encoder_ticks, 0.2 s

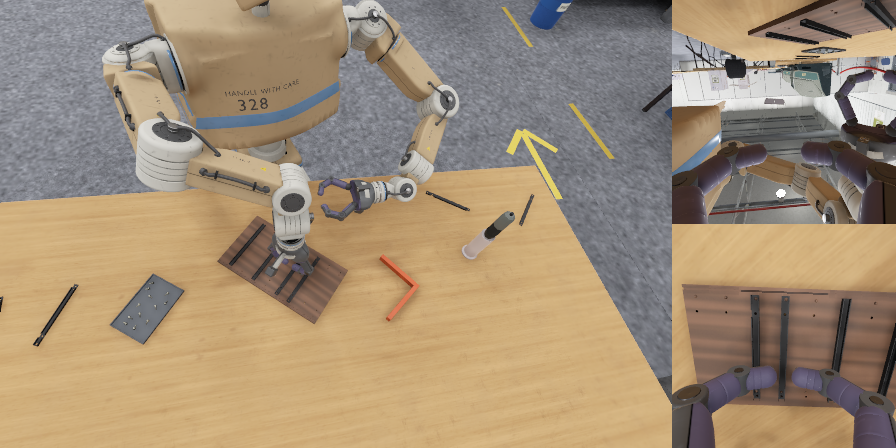R joints 106 5 -115 77 -70 18 -48, 444 -122 832, 0 0 -100, -86 -50 0, 12, tips 0 -14 130, 0 14 131. L joints 59 37 -87 90 -16 49 -42, 333 13 895, -26 -97 0, 97 -26 0, 28, tips 0 22 130, 0 -22 130. Torso joints 424. Base. Camera 741 -265 1637, -38 33 -86, 48 87 12
3251,2103,744,2925,1254,2249,1506,12,0,-14,130,0,14,131,2721,2469,1062,3069,1866,2608,1566,28,0,22,130,0,-22,130,424,0,0,2048

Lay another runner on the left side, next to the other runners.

3252,2113,745,2934,1256,2246,1506,12,0,-14,130,0,14,131,2722,2465,1062,3071,1865,2600,1568,28,0,22,130,0,-22,130,424,-5,-23,2024
